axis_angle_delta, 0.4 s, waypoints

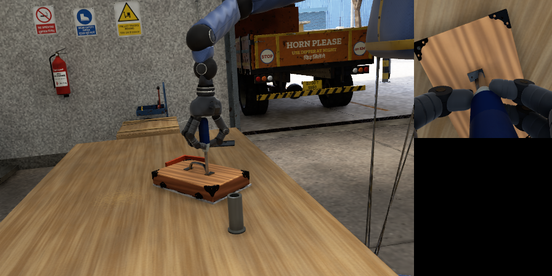R 746 133 915, 7 1 -100, 85 52 6, 17, tips 0 -21 156, 15 16 159, -15 22 159. Base. Camera 542 1303 1222, 16 -96 -23, -99 -15 -8

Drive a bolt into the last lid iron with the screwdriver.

position: -0.9 0.4 0.3; rotation: -0.36 -0.93 0.00 5.1; gripper: 0.2; thumb: 0.0 1.2 -0.5; index: 0.0 -0.5 -0.2; middle: 0.0 -1.7 -0.8
base: 0.0 0.0 0.0
